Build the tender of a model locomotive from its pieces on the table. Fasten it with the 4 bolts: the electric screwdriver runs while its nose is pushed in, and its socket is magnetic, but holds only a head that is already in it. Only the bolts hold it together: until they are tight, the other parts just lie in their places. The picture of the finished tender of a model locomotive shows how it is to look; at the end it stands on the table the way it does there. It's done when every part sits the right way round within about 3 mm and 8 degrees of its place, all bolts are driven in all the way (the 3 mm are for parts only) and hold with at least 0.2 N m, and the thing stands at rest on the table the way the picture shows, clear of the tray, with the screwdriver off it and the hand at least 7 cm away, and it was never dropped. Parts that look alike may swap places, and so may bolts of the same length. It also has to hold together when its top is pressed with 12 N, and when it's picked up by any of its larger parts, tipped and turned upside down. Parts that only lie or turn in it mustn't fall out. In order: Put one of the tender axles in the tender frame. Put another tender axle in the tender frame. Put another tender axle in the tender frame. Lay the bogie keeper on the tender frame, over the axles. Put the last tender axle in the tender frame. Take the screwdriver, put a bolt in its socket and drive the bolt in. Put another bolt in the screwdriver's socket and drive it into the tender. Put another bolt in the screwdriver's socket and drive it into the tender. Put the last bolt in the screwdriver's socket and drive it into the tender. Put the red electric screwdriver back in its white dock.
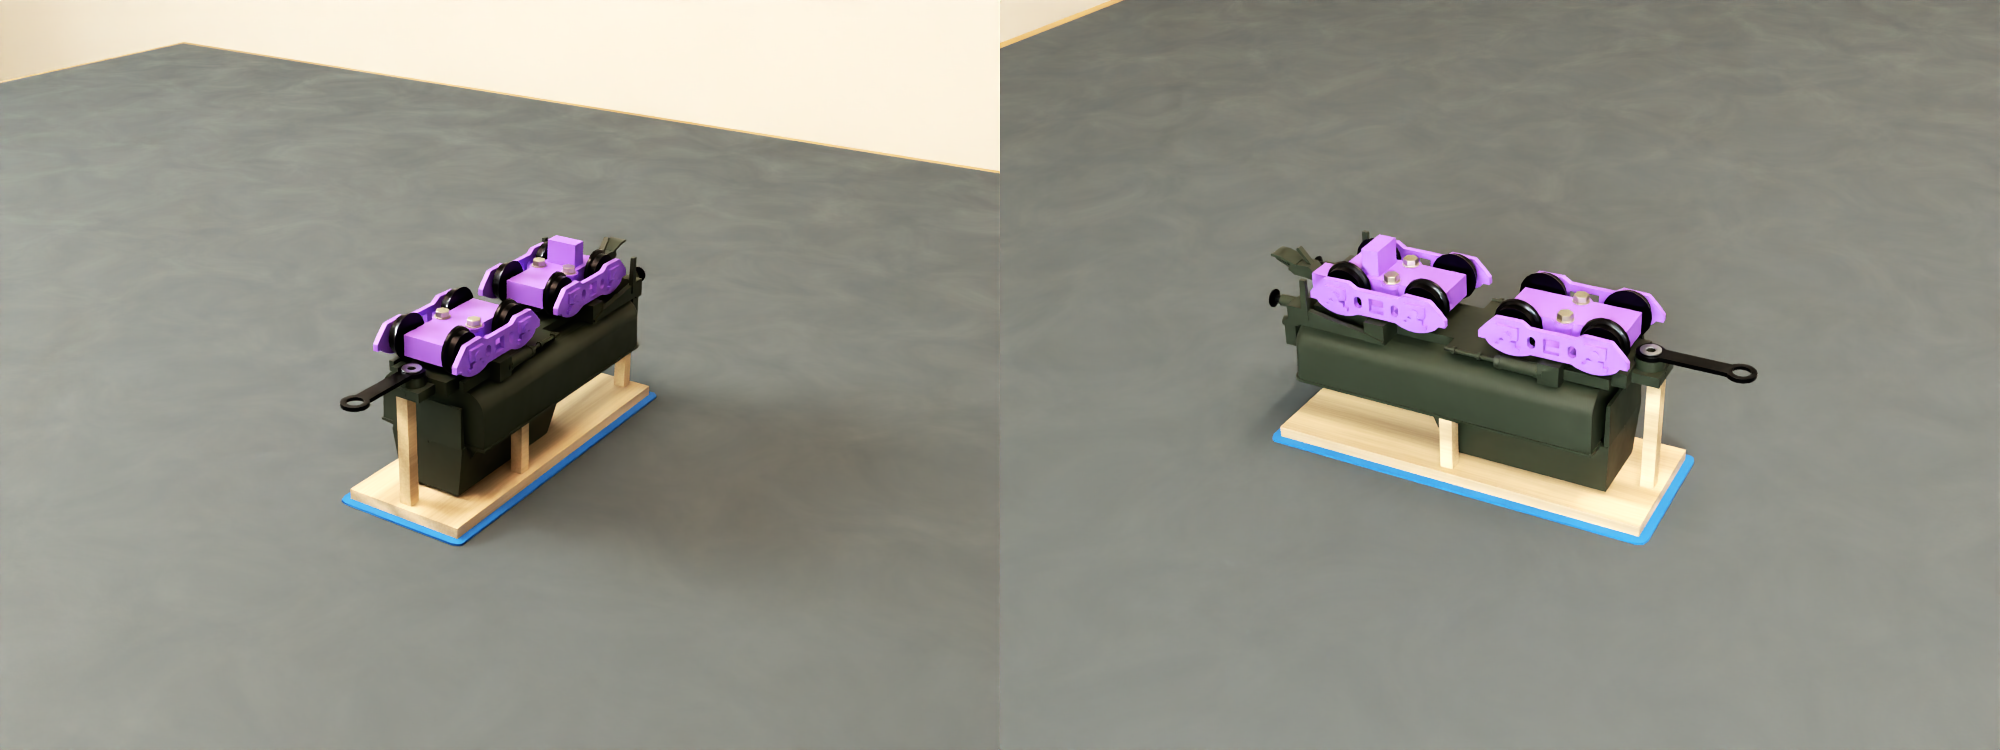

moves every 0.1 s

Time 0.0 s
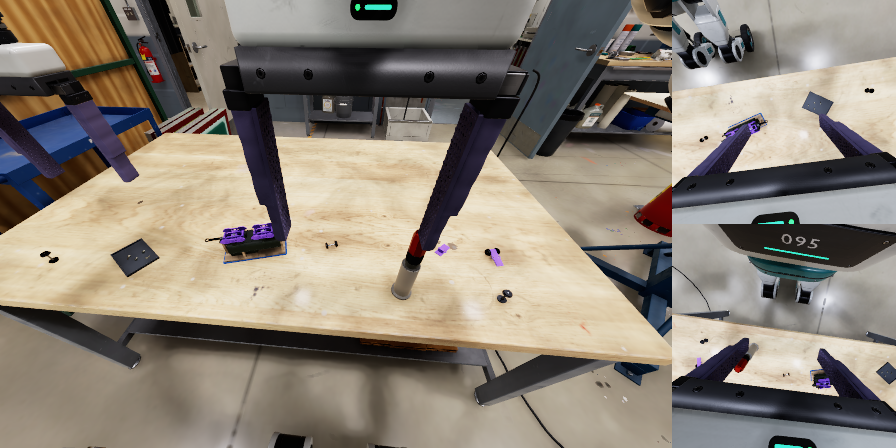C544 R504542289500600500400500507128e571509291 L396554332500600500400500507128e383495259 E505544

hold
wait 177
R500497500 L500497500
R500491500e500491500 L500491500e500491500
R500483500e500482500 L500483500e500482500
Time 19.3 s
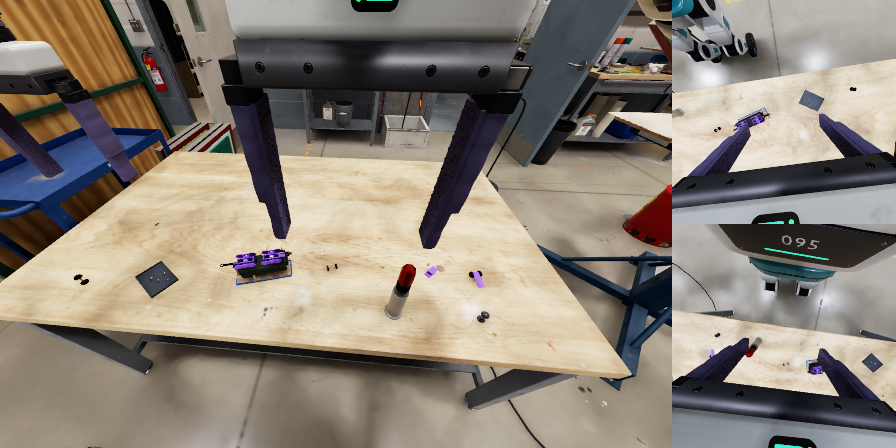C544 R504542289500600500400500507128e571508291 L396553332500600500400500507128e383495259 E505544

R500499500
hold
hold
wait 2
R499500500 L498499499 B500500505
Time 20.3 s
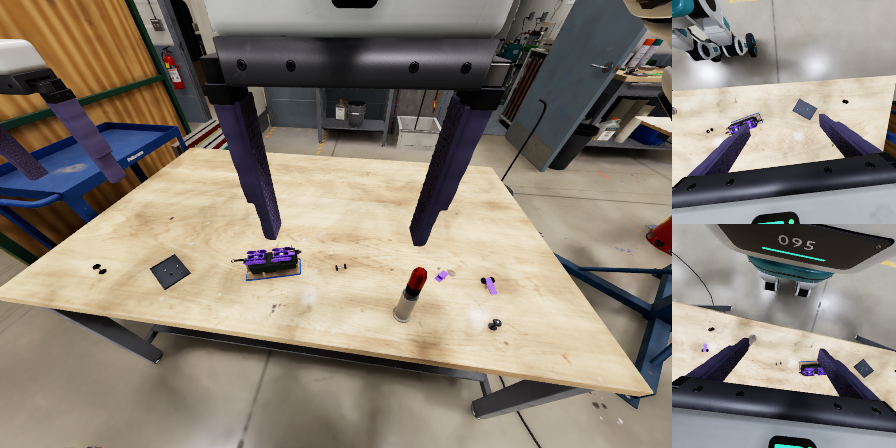C544 R502542289500600500400500504128e567508292 L392553330500600500400500505128e380496253 E505544

R490499500500496500500 L484500485500497500500 B500500548
R490500500500497500500 L485500486500497500500 B500500555
R491500500500497500500 L486500486500496500500 B500500561
R492500500501497500500 L488500487499496500500 B500500567
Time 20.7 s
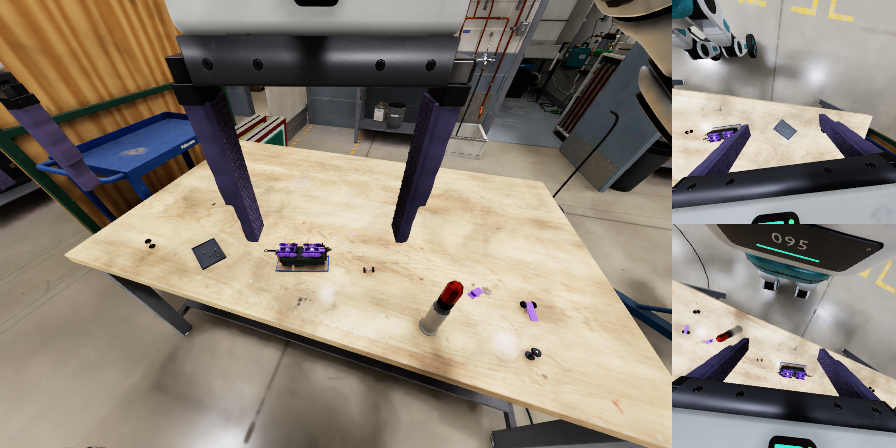C544 R497541289500600499400500498128e564508291 L385553322500600501400500498128e376500249 E505544

R493500500501497500500 L490499489499497500500 B500500572
R493500500500497500500 L491500490500498500500 B500500576
R494500499 L492500491500498500500 B500500578
R496500499500499500500 L494500493 B500500580
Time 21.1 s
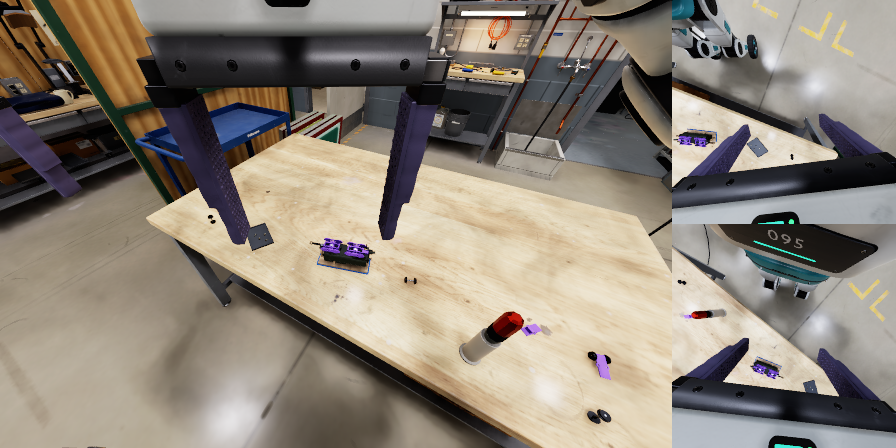C544 R494542289500600500400500494128e562508291 L381553318500600501400500494128e373503245 E505544

R497500500 L496499495499499501500 B500500581
R498500500500499500500 L498499497 B500500581
B500500579
R501500500 L501500501500500500500 B500500577
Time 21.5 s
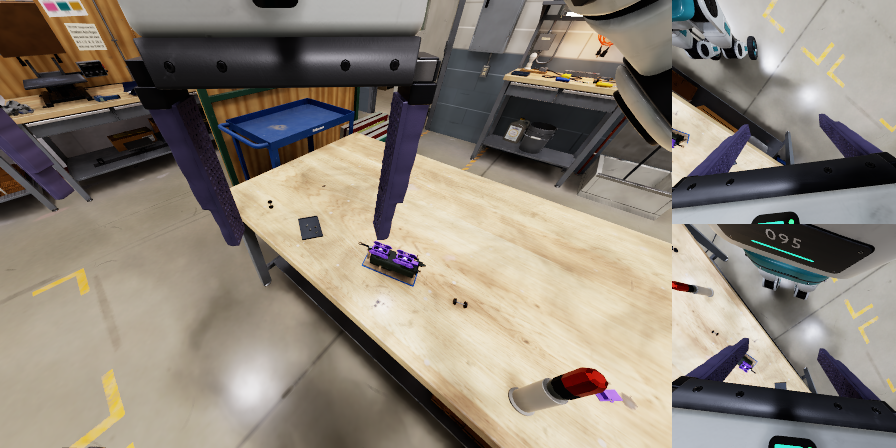C544 R493542288500600500400500493128e558508293 L380553317500600500400500493128e372503240 E505544

R503500500501501500500 L503500503 B500500574
R504500500 L504500505500501500500 B500500569
R504499500500502500500 L506499506500502500500 B500500564
R506500500 L508499508500502501500 B500500558
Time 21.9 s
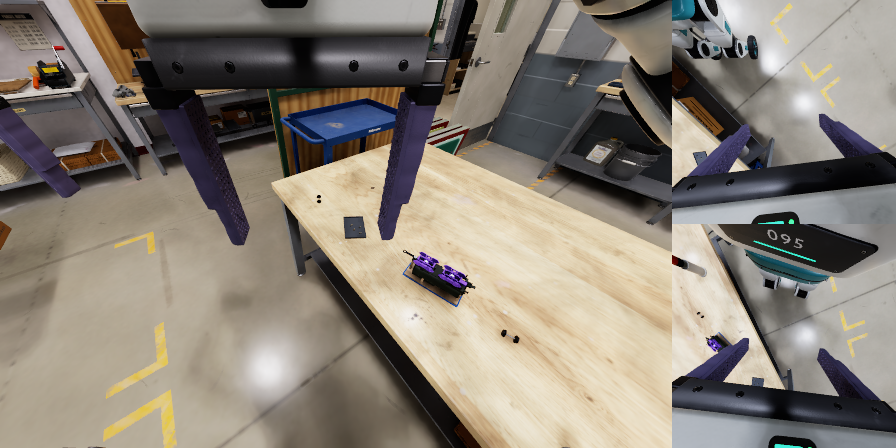C544 R494541289500600500400500495128e562507291 L382553319500600500400500495128e374502246 E505544

R507500500500502501500 L509500510500502501500 B500500551
R508500501500503501500 L511500512500503500500 B500500544
R509500501500504500500 L513500513500504500500 B500500536
R509500500500504500500 L514500513500504500500 B500500527
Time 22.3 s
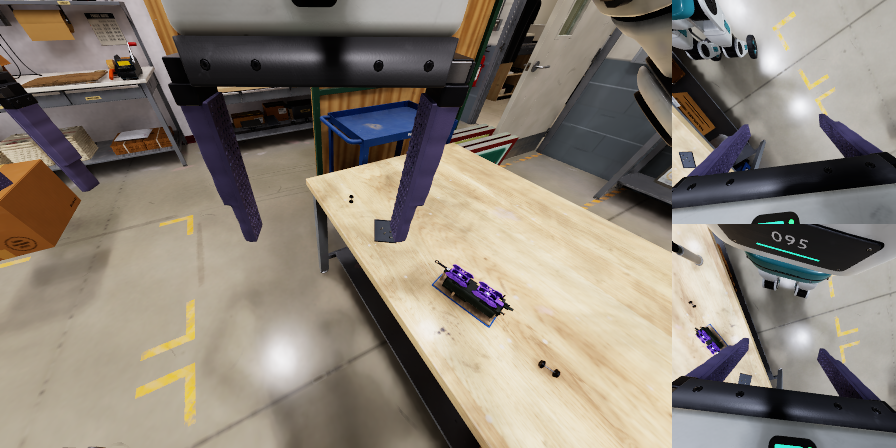C544 R498541289500600500400500499128e565508291 L386553323500600500400500499128e377499250 E505544

R510500500500503500500 L515499514500503500500 B500500518
R511500500500504500500 L516500515500504500500 B500500509
R511500500500504500500 L516500515500504500500 B504500503
R509500499499503500500 L515500512500503500500 B515500500
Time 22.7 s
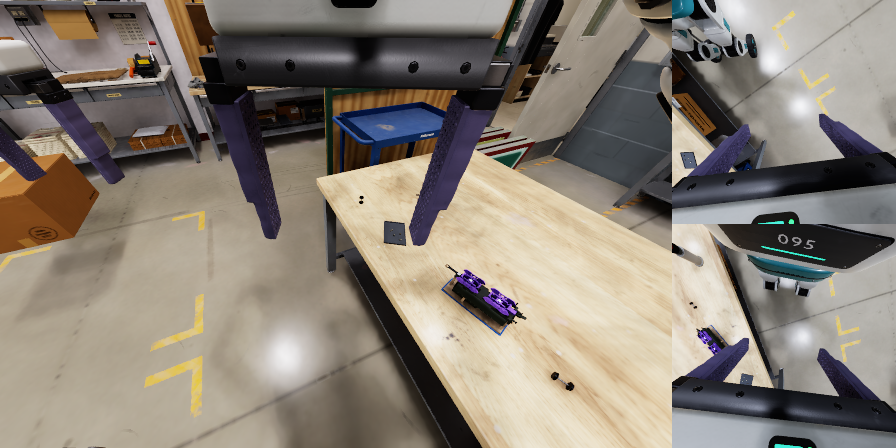C543 R502541289500600501400500504128e569508292 L392553329500600500400500505128e382496257 E505544

R506500501499502500500 L510500510500502500500 B529500499
R504501503 L505502508 B543500499
L502502505500501500500 B553500500
B558500500
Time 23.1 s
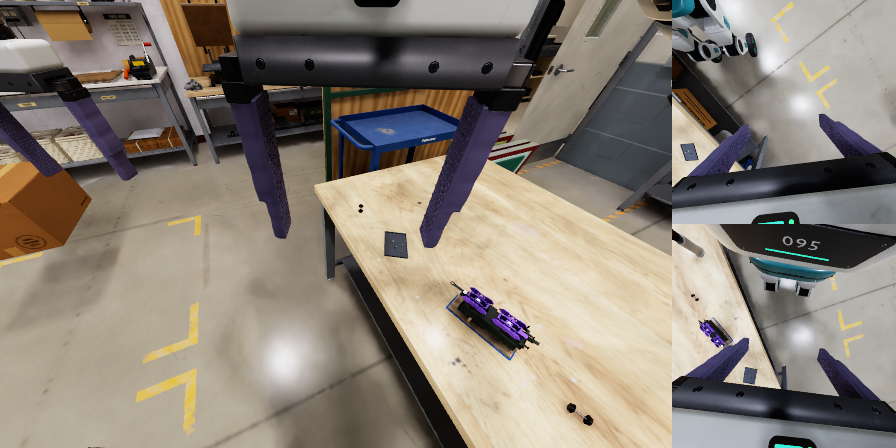C543 R504541289499600500400499507128e571509295 L395553332500600500400500507128e384495262 E505544

B559500500
B557500499
B551500499
B541500500
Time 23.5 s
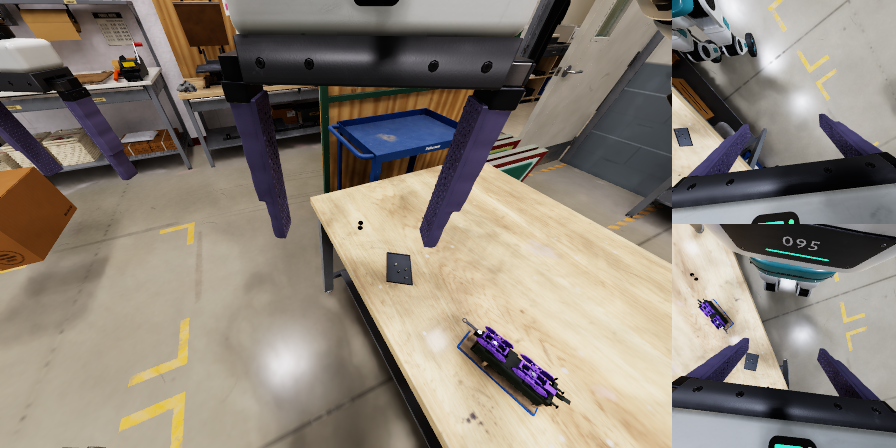C544 R504541288500600500400500507128e571509291 L396553332500600500400500508128e384495258 E505544

B527500500
B513500500
R500499497501501500500 L501498498 B502500497
R502499498 L504499501 B499500489
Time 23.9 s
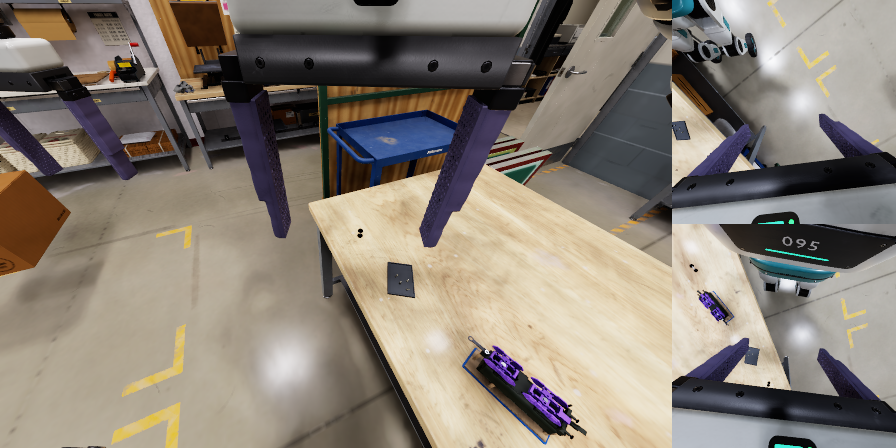C544 R504541288500600500400500507128e571508290 L396553332500600500400500508128e384495259 E505544

R506500499500502500500 L510500507500502500500 B499500479
R510500500500504500500 L516500514500504500500 B500500468
R512500500500505500500e512498496 L519500516500504500500 B500500459
R512500498500504500500 L519499513500504500500 B501500451
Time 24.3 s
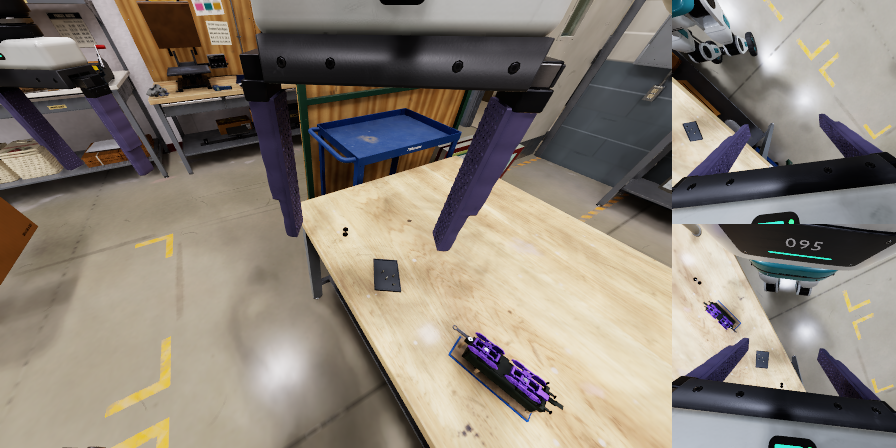C544 R507541288500600500401500512128e575508290 L402553337500600500401500512128e388493264 E505544

R511500498500504500500 L518499512500504500500 B501500443
R510500499500504500500 L517500512500504500500 B501500436
R509500499500503500500 L516501511501504500500 B500500430
R508500498500503500500 L514500509501503500500 B500500426
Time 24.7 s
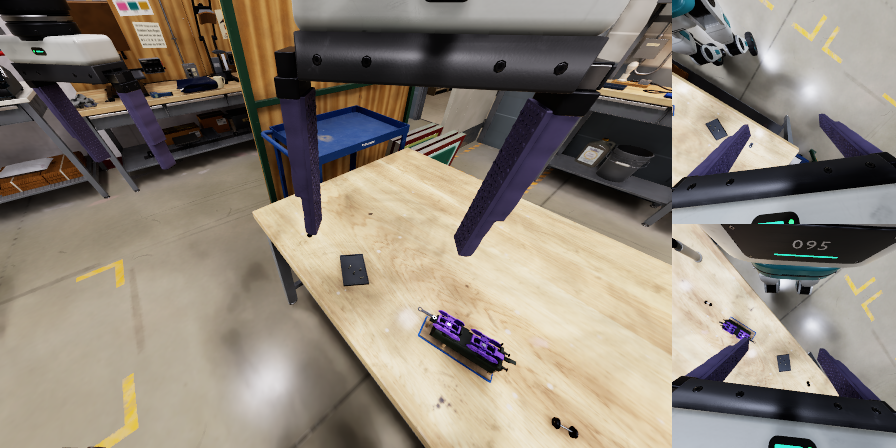C544 R511541288500600500401500517128e581508287 L408552342500600499402500517128e395492272 E505544

R507500498 L511499507501502500500 B500500423
R505500499500502500500 L508499506501502500500 B500500421
R503500499 L506500504 B500500420
R502499499 L504500502 B500500421
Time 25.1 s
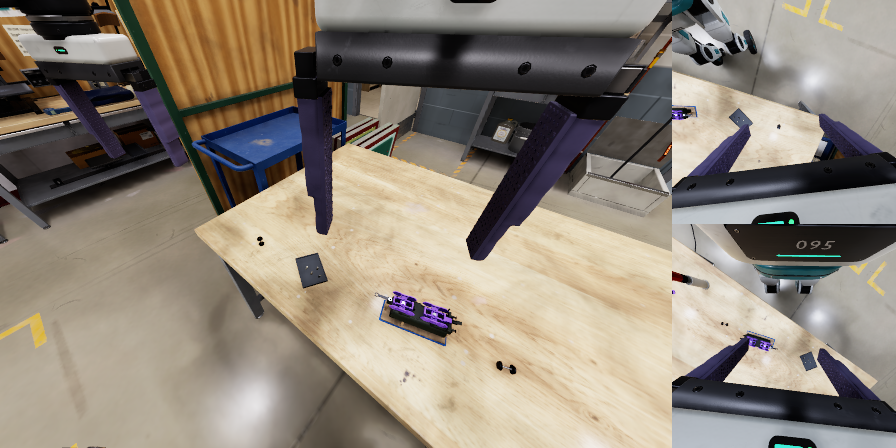C544 R514541287499600500402499521128e581508289 L413552345500600500402500521128e396492272 E505544

L501500500500500500500 B500500423
R499500500 L498500498 B500500426
R497500501499499500500 L495500497500499500500 B500500430
R495500501 L491500495 B500500436
